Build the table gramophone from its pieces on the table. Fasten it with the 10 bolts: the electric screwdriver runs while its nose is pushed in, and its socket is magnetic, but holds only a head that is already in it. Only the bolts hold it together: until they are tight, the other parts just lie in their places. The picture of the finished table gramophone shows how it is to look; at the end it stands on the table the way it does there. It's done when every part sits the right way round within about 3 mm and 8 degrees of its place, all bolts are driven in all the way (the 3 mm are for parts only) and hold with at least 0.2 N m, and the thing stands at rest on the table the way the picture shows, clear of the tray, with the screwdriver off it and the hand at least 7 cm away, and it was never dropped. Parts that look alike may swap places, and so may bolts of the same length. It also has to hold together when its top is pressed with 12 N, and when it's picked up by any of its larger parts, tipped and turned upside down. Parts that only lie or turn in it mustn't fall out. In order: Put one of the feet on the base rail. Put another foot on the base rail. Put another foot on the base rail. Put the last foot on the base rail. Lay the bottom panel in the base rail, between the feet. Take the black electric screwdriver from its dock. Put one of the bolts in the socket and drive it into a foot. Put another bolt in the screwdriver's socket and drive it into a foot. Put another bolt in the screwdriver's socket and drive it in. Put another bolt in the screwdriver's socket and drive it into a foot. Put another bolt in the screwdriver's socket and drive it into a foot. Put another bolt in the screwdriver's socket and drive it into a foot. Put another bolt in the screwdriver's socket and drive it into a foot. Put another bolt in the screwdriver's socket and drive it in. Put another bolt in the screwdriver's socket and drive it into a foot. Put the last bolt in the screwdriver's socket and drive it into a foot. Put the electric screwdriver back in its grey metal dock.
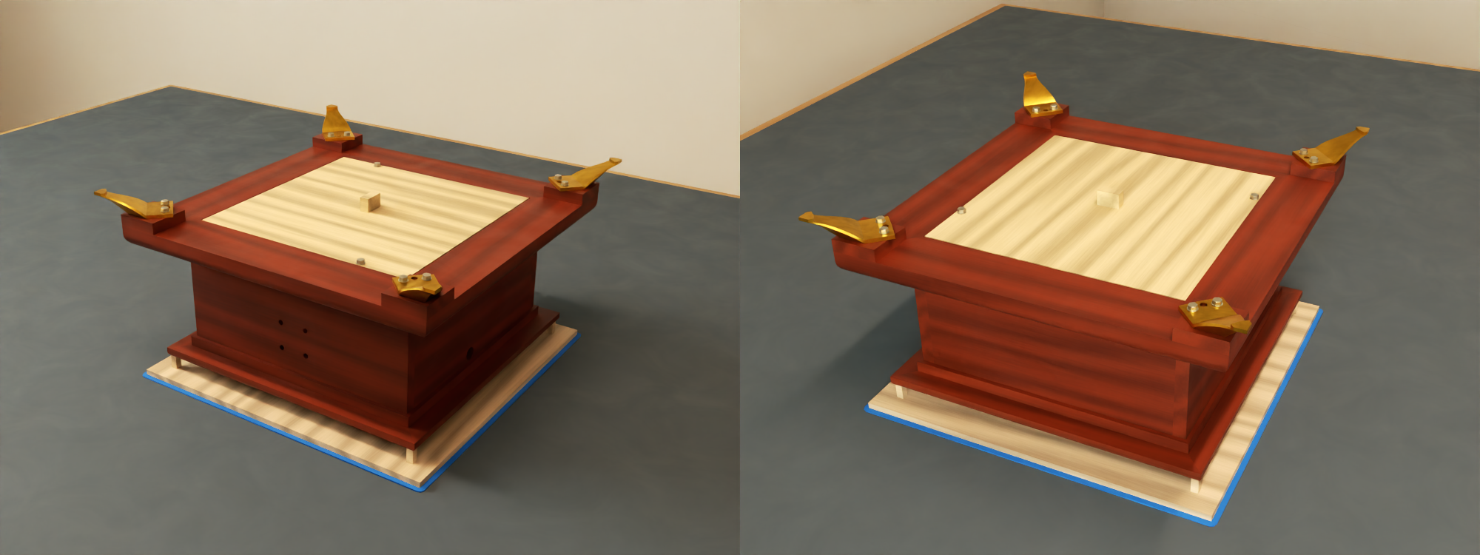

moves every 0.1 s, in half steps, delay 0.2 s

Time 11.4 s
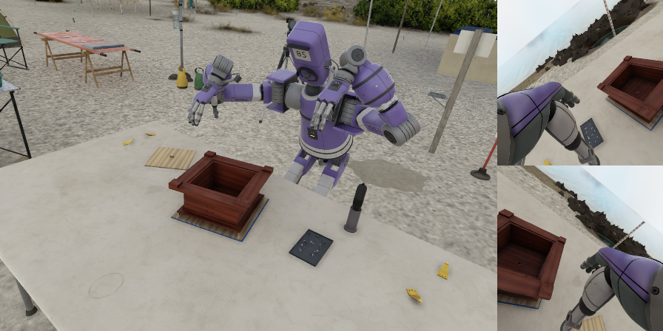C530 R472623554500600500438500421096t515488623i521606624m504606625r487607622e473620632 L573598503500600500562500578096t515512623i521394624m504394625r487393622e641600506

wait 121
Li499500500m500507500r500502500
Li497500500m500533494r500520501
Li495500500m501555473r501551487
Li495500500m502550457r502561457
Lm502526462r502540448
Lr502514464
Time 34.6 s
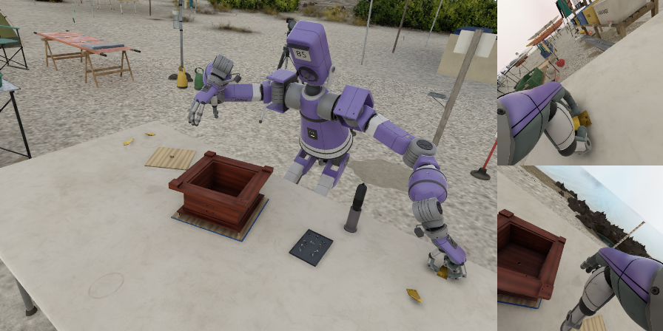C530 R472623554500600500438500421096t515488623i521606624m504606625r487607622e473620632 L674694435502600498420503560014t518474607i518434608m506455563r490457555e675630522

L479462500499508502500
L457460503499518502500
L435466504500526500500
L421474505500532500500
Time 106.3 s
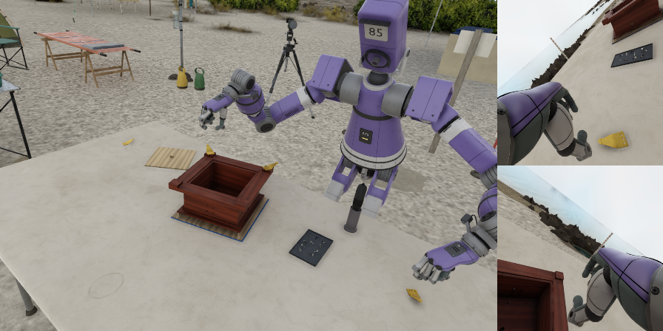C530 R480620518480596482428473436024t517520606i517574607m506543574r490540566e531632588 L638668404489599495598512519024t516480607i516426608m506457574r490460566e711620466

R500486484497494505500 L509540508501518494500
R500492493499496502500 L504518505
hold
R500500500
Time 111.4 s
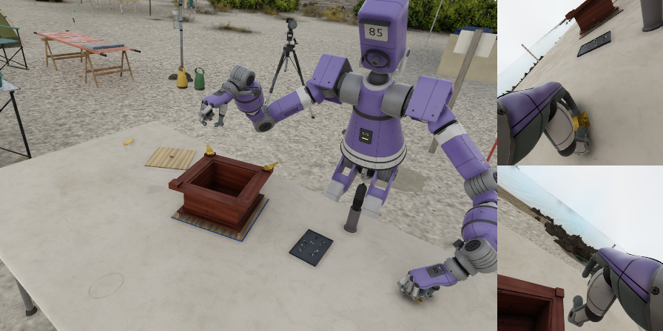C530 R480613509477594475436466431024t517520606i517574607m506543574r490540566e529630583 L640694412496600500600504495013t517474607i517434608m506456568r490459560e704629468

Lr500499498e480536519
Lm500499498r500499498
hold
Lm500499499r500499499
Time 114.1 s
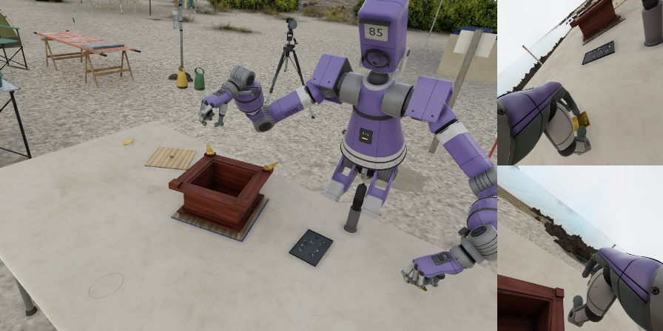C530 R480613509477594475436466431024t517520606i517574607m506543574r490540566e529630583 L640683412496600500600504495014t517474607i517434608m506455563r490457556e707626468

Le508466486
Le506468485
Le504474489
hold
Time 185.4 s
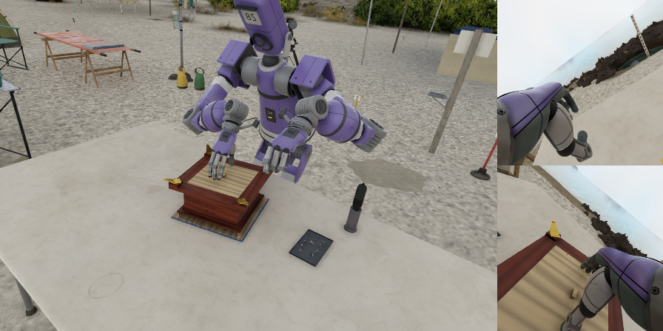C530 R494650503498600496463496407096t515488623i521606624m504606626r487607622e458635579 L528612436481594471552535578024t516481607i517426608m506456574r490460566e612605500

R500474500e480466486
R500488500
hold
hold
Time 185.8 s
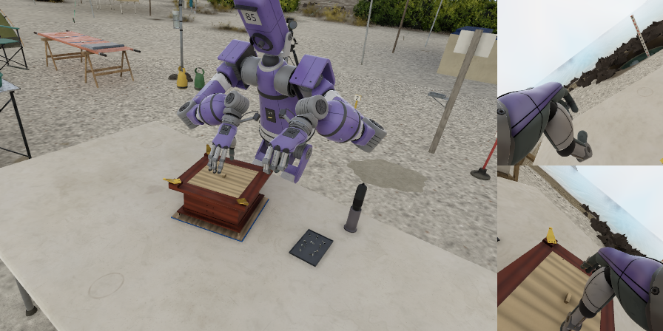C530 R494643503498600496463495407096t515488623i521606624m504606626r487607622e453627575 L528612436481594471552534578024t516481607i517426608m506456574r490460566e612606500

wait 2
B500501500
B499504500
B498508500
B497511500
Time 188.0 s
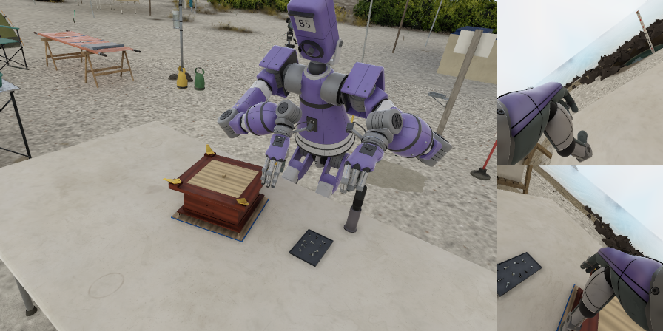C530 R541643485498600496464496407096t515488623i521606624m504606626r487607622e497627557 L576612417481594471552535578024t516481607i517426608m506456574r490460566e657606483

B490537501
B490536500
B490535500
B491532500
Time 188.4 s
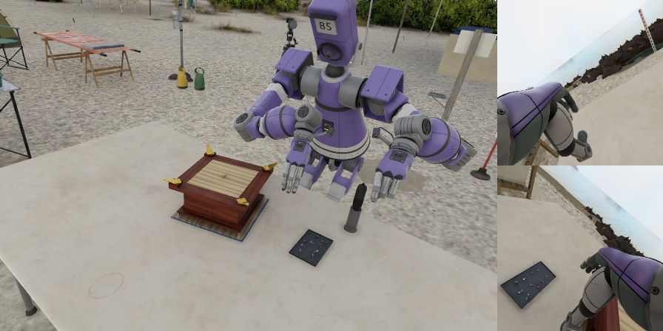C530 R557643478498600496464496407096t515488623i521606624m504606626r487607622e513627550 L592612411481594471552535578024t516481607i517426608m506456574r490460566e673606477

B491531500
B492529500
B493525501
B494522501
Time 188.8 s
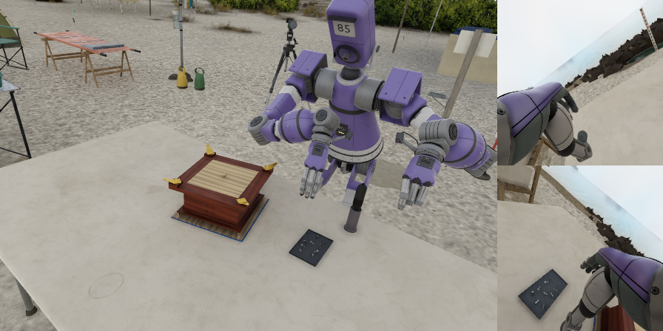C530 R571643473498600496464496407096t515488623i521606624m504606626r487607622e527627545 L605612405481594471552535578024t516481607i517426608m506456574r490460566e687606471

B494520500
B495516500
B496513500
B498509500
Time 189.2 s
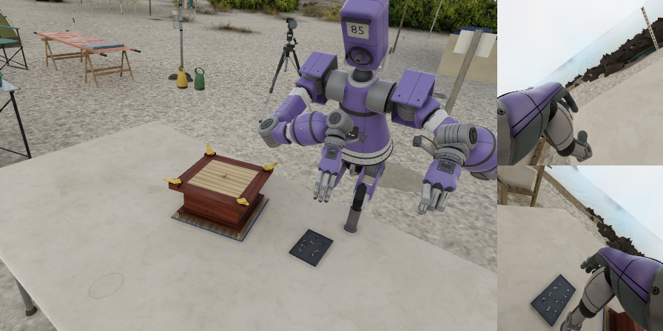C530 R579643469498600496464496407096t515488623i521606624m504606626r487607622e537627541 L614612402481594471552535578024t516481607i517426608m506456574r490460566e697606467

B499506500
hold
hold
hold
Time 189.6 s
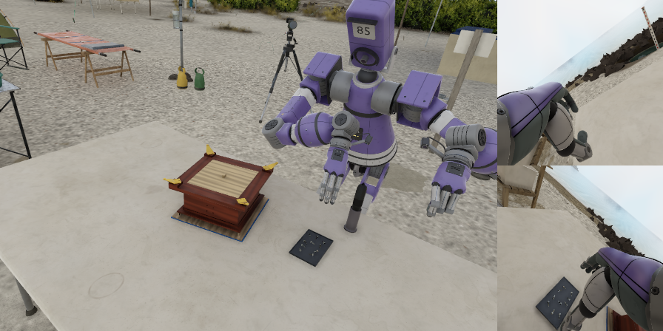C530 R583643467498600496464496407096t515488623i521606624m504606626r487607622e541627539 L618612400481594471551535578024t516481607i517426608m506456574r490460566e701606465

hold
hold
hold
hold
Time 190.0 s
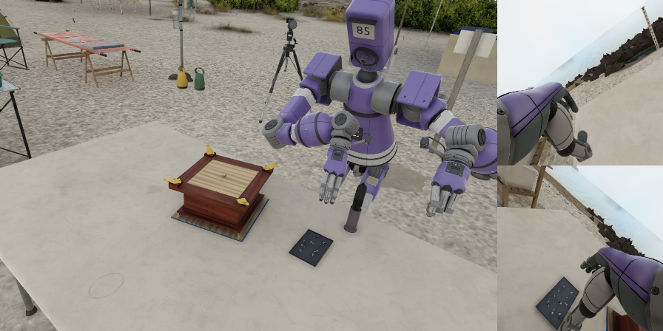C530 R583643468498600496464496407096t515488623i521606624m504606626r487607622e541627539 L618612400481594471551535578024t516481607i517426608m506456574r490460566e701606465

hold
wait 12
R502502501496494502500e487494506
R503504502490484506500
R502506504479472509500
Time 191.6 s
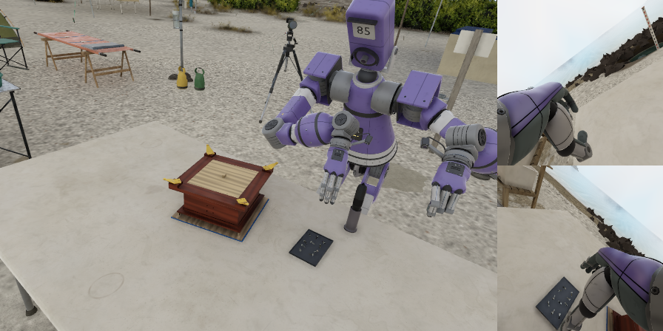C530 R583643468498600496464495407096t515488623i521606624m504606626r487607622e541627539 L618612400481594471551535578024t516481607i517426608m506456574r490460566e701606465

R503510506471460514500
R506512510468454516500e454508564
R507514508466452515500
R505516507463450516500
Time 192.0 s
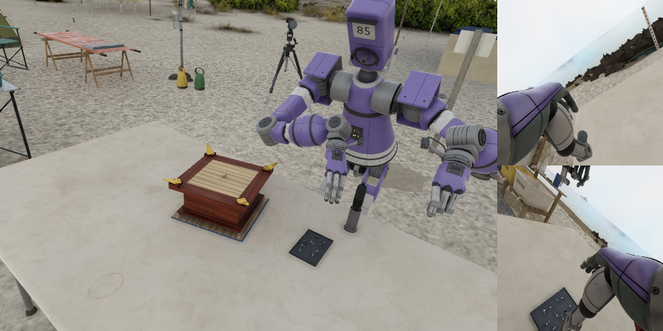C530 R584644468493597478489477403096t515488623i521606624m504606626r487607622e535628546 L618612400481594471551535578024t516481607i517426608m506456574r490460566e701606465

R505518507463448516500
R507516508462448518500
R506512510462448518500
R512498516464450519500
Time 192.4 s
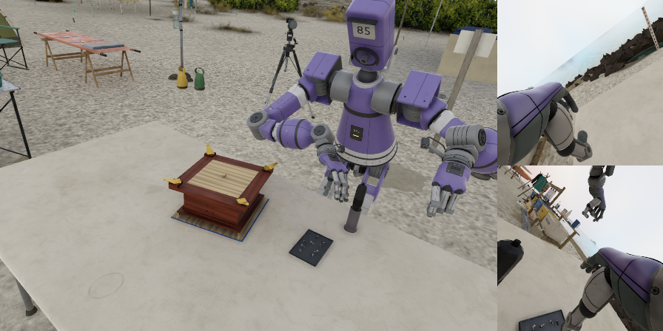C530 R586647468495586450529453416096t515488623i521606624m504606626r487607622e526629561 L618612400481594471551535578024t516481607i517426608m506456574r490460566e701605465

R518484524464452523500
R529462535464458528500
R535442543465466529500
R540432551468472528500e477458508
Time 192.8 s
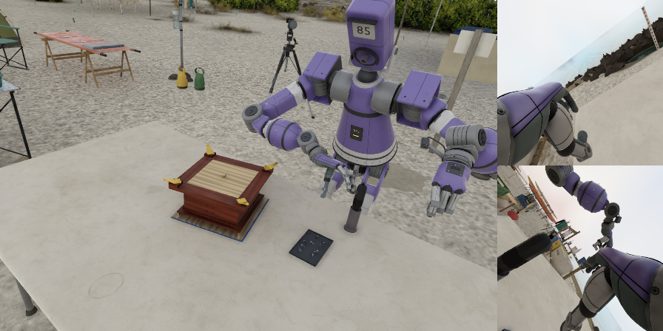C530 R589646471503572430559442444096t515488623i521606624m504606626r487607622e520626572 L618612400481594471551535578024t516481607i517426608m506456574r490460566e701605465

R544430553468474528500
R550446558470476529500
R559472566469478531500
R556510564466482536500
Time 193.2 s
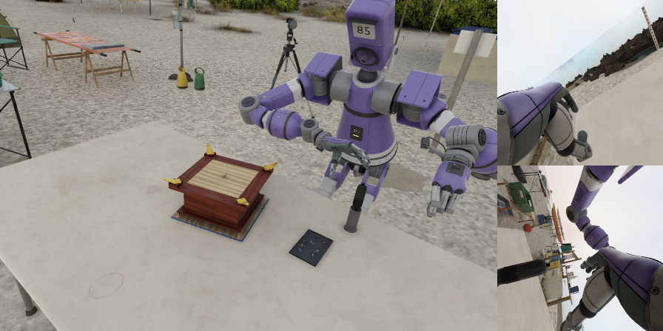C530 R597631481508552415581448475096t515488623i521606624m504606626r487607622e516618575 L618612400481594471551535578024t516481607i517426608m506456574r490460566e701605465

R547546555464484539500
R530576536465488537500
R515598518468490537500
R507600508472492533500
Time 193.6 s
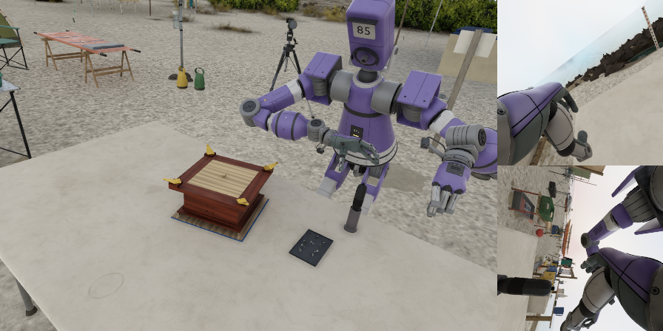C530 R610633495509529405596472501096t515488623i521606624m504606626r487607622e517622578 L618612400481594471551535578024t516481607i517426608m506456574r490460566e701605465

R505592507474492529500
R503568506480494523500
R501548503487496515500
R500526500493498508500
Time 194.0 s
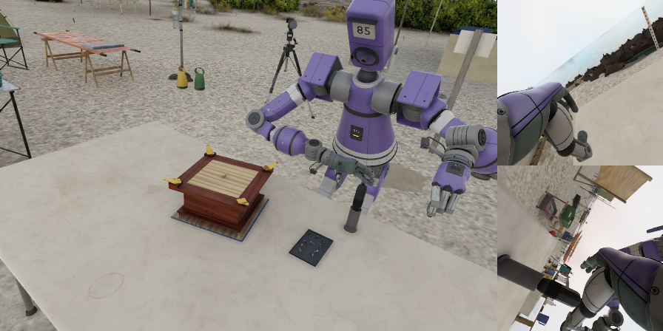C530 R611651497510512401599494510096t515488623i521606624m504606626r487607622e525636589 L618612400481594471551534578024t516481607i517426608m506456574r490460566e701605465

hold
R498502499
hold
hold
hold
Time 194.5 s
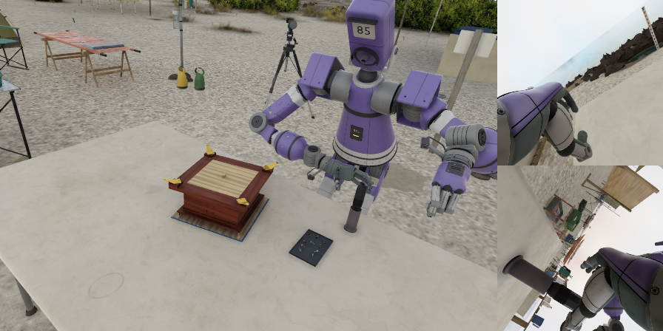C530 R611658497512506401599502512096t515488623i521606624m504606626r487607622e530641594 L618612400481594471551535578024t516481607i517426608m506456574r490460566e701605465

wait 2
R502500492
R503502474
R503506458
R505508447
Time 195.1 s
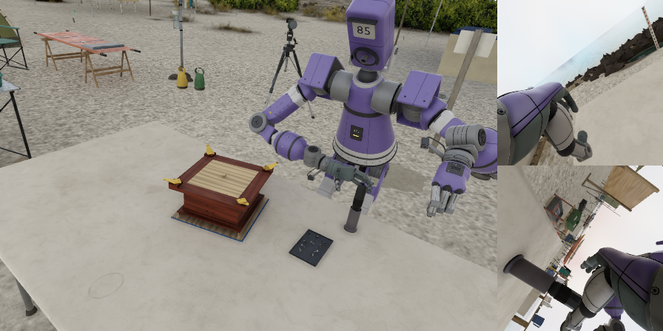C530 R611658497511506401599502512096t515488623i521606624m504606626r487607622e530641593 L618612400481594471551535578024t516481607i517426608m506456574r490460566e701605465

R508508442
R508506442
R507504444
R506504441
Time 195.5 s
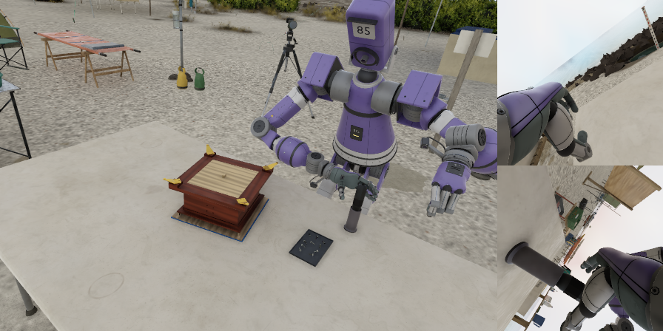C530 R613659484512506401599502512096t515488623i521606624m504606626r487607622e532643583 L618612400481594471551535579024t516481607i517426608m506456574r490460566e701605465

R506504448
R507502456
R503502470
R501500487
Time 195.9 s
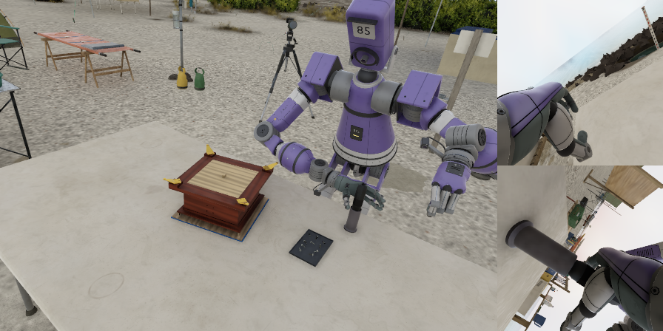C530 R614660472512506401599502512096t515488623i521606624m504606626r487607622e535643572 L618612400481594471551534579024t516481607i517426608m506456574r490460566e701605465

hold
hold
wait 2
R500500496
R502502492
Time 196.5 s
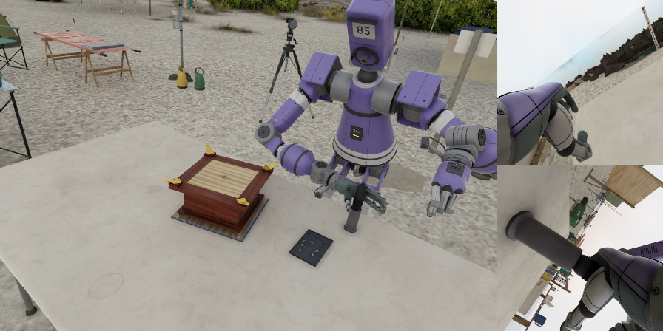C530 R615660470512506401599502512096t515488623i521606624m504606626r487607622e536643569 L618612400481594471551535578024t516481607i517426608m506456574r490460566e701605465

R502502492
R500502493
R500500491
R501500489
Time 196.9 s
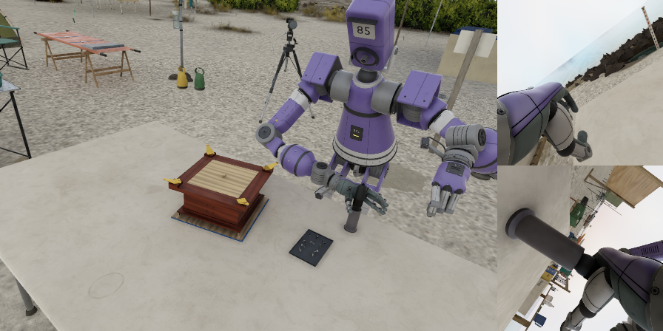C530 R615660468512506401599502512096t515488623i521606624m504606626r487607622e537644568 L618612400481594471551535578024t516481607i517426608m506456574r490460566e701605465

R501502489
R500500500
R497500501
hold
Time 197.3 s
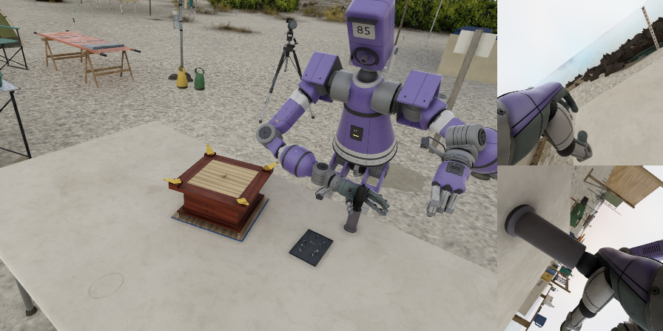C530 R615661467512506401599502512096t515488623i521606624m504606626r487607622e537644567 L618612400481594471551535578024t516481607i517426608m506456574r490460566e701605465

hold
hold
hold
hold
hold
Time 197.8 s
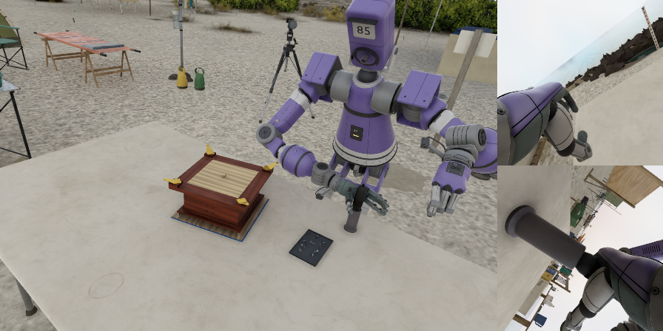C530 R615660468511506401599502511096t515488623i521606624m504606626r487607622e537644567 L618612400481594471551535578024t516481607i517426608m506456574r490460566e701605465

Ri499500500m500490500r500496501
Ri497500500m500467492r500476499
Ri495500500m501443467r501442481
Ri495500500m502452453r502441455
Rm502476461r503464450
hold
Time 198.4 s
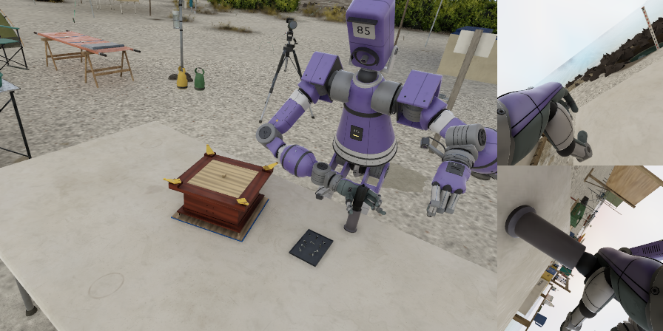C530 R615660468511506401599502511077t515488623i517605624m505556604r488560612e537644567 L618612400481594471551535578024t516481607i517426608m506456574r490460566e701605465

Rm500499494r500501488
Rr500500494
Rm500500498r500500493
Rr501500493
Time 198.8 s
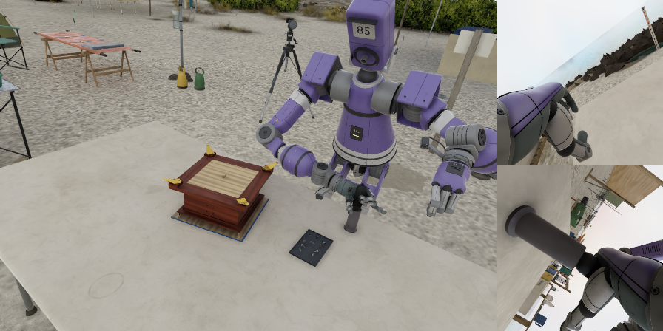C530 R615661468511506401599502512071t515488623i515606624m506543576r490539573e537644567 L618612400481594471551535578024t516481607i517426608m506456574r490460566e701605465

Rt500509502i500490502r500502492
Rt500510502i500489502r500502493
Rt500508501i500491501
Rt500504500i500495500r500501494
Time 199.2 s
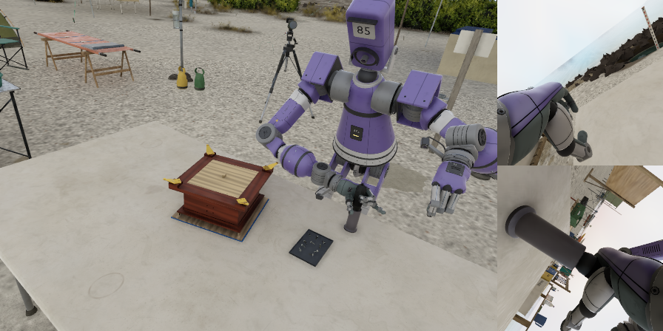C530 R615661468511506401599502512064t515493624i515600625m506543575r490539572e537644567 L618612400481594471551535578024t516481607i517426608m506456574r490460566e701605465

Rt500503500i500495500
Rt500504500i500495500
Rt500504500i500495500
Rt500504500i500495500
Rt500503500i500495500
Rt500503500i500495500
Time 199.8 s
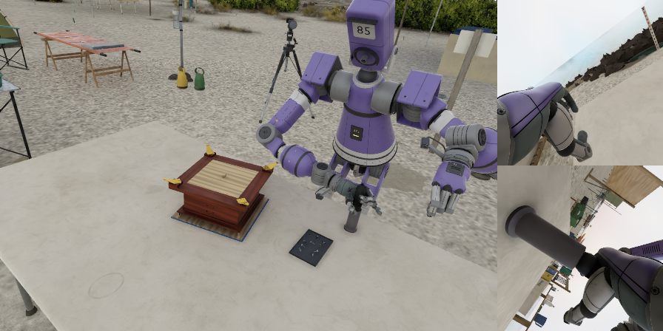C530 R615661468511506401599502512048t515502625i515588625m506543575r490539572e537644567 L618612400481594471551535578024t516481607i517426608m506456574r490460566e701605465

Rt500503500i500495500
Rt500503500i500495500
Rt500503500i500495500
Rt500503500i500495500
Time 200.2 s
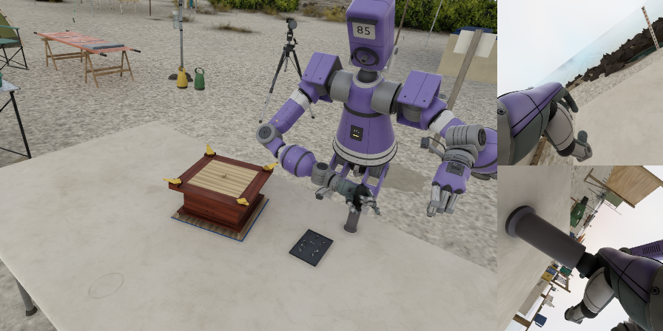C530 R615661468511506401599502512042t515506625i515582625m506543575r490539572e537644567 L618612400481594471551535578024t516481607i517426608m506456574r490460566e701605465

Rt500503500i500495500
Rt500503500i500495500
Rt500504500i500495500
Rt500504500i500495500
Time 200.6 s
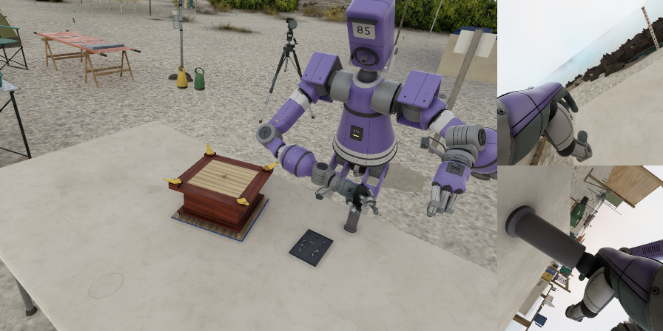C530 R615661468511506401599502512035t515509625i515575625m506543575r490539572e537644567 L618612400481594471551535578024t516481607i517426608m506456574r490460566e701605465

Rt500504500i500495500
Rt500505500i500495500
Rt500505500i500495500
Rt500505500i500495500
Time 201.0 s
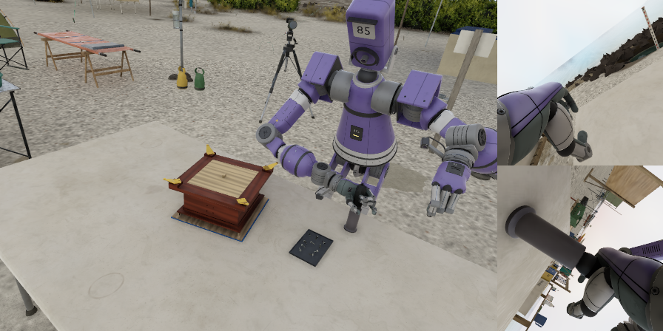C530 R615661468511506401599502512027t515514625i515569625m506543575r490539572e537644567 L618612400481594471551535578024t516481607i517426608m506456574r490460566e701605465

Rt500505500i500495500
Rt500506500i500495500
Rt499501500i500494500
Ri500494500
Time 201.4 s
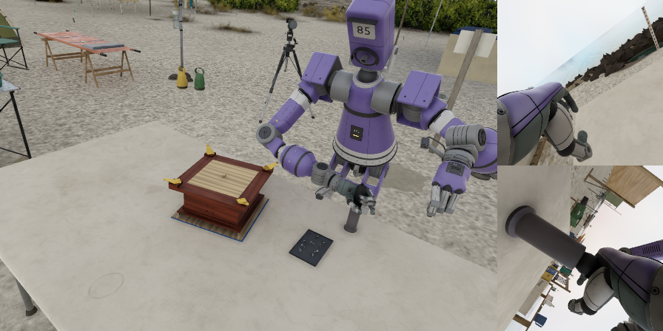C530 R615661468511506401599502512018t515520625i516563626m506543575r490539572e537644567 L618612400481594471551535578024t516481607i517426608m506456574r490460566e701605465

Rt500498500i501494500
Ri501494500
Ri501494500
Rt500506499i500497499
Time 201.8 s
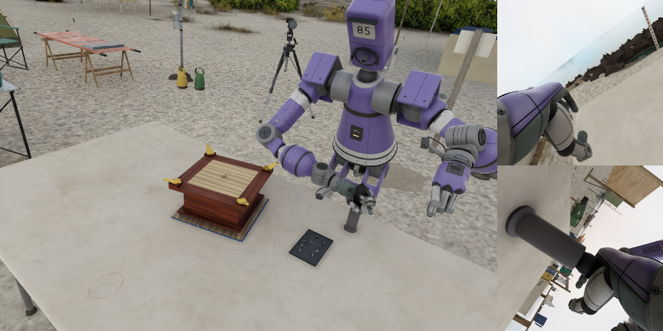C530 R615661468511506401599502512015t515520625i516556626m506543575r490539572e537644567 L618612400481594471551535578024t516481607i517426608m506456574r490460566e701605465

Rt501511498i501494497m500500498
Rt501515497i502491495m500500497
Rt501513497i502491495
Rt500509498i501493497m500500497
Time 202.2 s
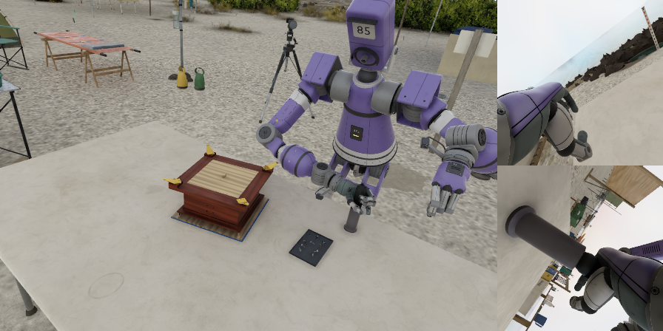C530 R615661468511506401599502512007t515525624i517550624m506543575r490539572e537644567 L618612400481594471551535578024t516481607i517426608m506456574r490460566e701605465

Rm500500497
Rt500507499
Rt501508498i501494498
Rm500500497
Rt501508498i501493498
Rt501509498i501492498
hold
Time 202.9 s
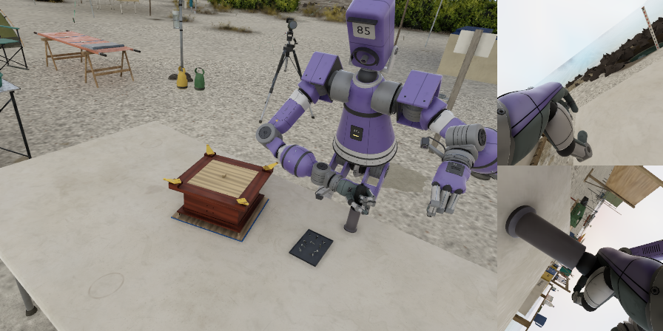C530 R615661468512506401599502512000t515534623i518544622m506543574r490539572e537644567 L618612400481594471551535578024t516481607i517426608m506456574r490460566e701605465

Rt501513497i502489495
hold
Rt502514496
Ri501491496
